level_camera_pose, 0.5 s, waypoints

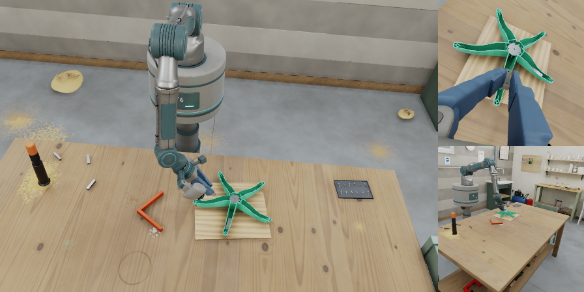R 27 1176 954, 62 79 1, 11 -7 -99, 10. Base. Camera 1283, 4 70 71, 100 -6 0
R507794488562579501511493401010 B500500500

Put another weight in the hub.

R507798488562578501511493401005
